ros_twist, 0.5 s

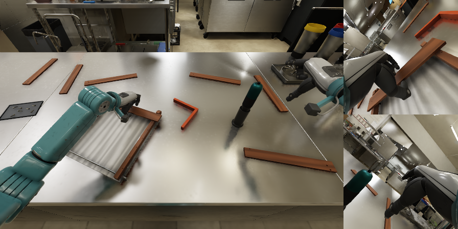R 587 -380 221, 64 0 -77, 77 0 64, 72, tips 15 -12 123, 15 105 124, 6 44 75. L 631 166 32, 18 -1 -98, -91 39 -17, 27, tips 16 -18 107, 16 -75 108, 6 -44 69. Base. Head 0 48. Camera 192 0 496, 67 0 -74, 0 -100 0

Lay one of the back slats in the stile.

right_twist: {linear: {x: 0.000, y: 0.000, z: 0.000}, angular: {x: 0.00, y: 0.00, z: 0.00}}
right_gripper: {position: 0.072}
right_thumb: {thumb_x: 0.000, thumb_y: 0.000, thumb_z: 0.000}
right_index: {index_x: 0.000, index_y: 0.000, index_z: 0.000}
right_middle: {middle_x: 0.000, middle_y: 0.000, middle_z: 0.000}
left_twist: {linear: {x: 0.011, y: -0.005, z: 0.002}, angular: {x: 0.00, y: 0.00, z: 0.00}}
left_gripper: {position: 0.027}
left_thumb: {thumb_x: 0.000, thumb_y: 0.000, thumb_z: 0.000}
left_index: {index_x: 0.000, index_y: 0.000, index_z: 0.000}
left_middle: {middle_x: 0.000, middle_y: 0.001, middle_z: 0.008}
cmd_vel: {linear: {x: 0.000, y: 0.000}, angular: {z: 0.000}}
head: {pan: 0.00, tilt: 0.00}
